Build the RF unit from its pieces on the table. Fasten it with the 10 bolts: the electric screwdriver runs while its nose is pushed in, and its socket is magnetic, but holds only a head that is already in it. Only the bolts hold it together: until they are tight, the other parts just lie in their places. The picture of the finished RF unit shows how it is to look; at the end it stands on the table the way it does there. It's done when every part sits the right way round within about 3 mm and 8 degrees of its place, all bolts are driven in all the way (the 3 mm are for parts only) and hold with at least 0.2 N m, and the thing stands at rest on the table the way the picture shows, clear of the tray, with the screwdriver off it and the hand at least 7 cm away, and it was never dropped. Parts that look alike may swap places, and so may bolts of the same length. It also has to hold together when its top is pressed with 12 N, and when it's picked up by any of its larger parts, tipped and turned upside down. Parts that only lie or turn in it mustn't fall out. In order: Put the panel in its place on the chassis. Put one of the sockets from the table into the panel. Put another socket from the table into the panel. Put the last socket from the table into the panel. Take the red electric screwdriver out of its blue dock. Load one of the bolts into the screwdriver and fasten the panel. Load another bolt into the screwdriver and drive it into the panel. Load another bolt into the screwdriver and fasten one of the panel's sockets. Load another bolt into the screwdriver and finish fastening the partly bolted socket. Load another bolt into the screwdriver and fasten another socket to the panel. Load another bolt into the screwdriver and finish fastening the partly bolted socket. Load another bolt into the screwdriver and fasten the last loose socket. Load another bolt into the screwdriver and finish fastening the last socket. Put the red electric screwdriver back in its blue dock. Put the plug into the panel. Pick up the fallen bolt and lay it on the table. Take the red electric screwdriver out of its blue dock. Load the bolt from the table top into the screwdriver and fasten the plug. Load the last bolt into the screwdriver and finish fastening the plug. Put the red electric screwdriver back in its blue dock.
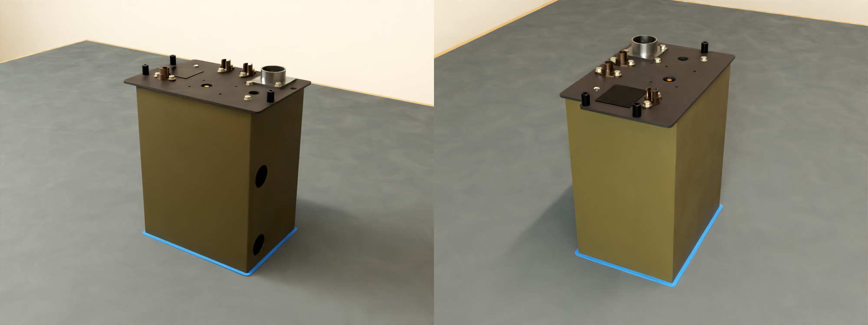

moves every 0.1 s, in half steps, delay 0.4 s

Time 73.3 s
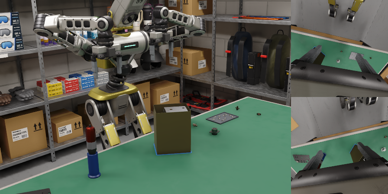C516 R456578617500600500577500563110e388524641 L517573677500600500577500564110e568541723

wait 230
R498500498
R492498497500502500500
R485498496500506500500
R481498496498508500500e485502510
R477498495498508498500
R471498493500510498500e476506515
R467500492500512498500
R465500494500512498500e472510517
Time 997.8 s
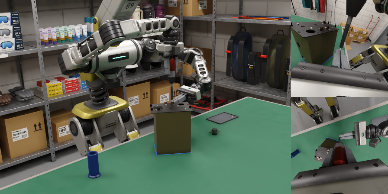C516 R524581630500600499581500558033e465530588 L525617630421524443442500581002e564583730

R500506504
R498506502
R498504500
hold
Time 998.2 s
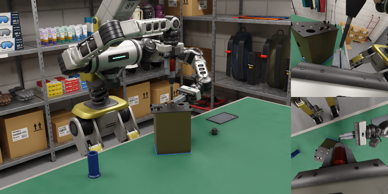C516 R525581630500600500581500558033e466530588 L525617630421524443442500581002e564583730

hold
R500504498
R502504500
L500498500
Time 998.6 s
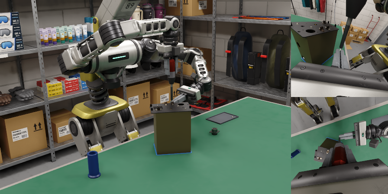C516 R524582630501600499581500558033e465530588 L525617630421524443442500581002e564583730

R500506504
hold
hold
hold
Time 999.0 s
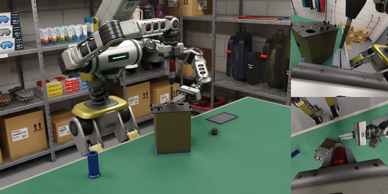C516 R525582630500600500581500558033e465530588 L525617630421524443442500581001e564583730

hold
hold
hold
hold
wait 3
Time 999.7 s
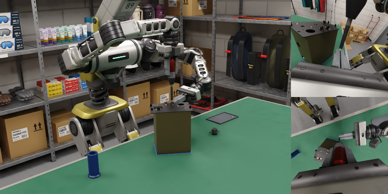C516 R525582630500600499581500558033e466530588 L525617630421524443442500581001e564583730

R500502500500480500500e502500498
R500502500500454500500
R500502500500440500500
R500504500500438502500
R500502502500438502500
R498502502500438500500
R498504500502436500500
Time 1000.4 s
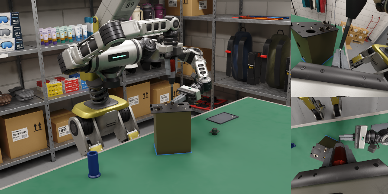C516 R525582630500600499571500570033e466530588 L525617630421524443442500581002e564582730

R498504500502436500500e502510496
R498502500500438502500
R500502500500440500500
R500502500500458500500
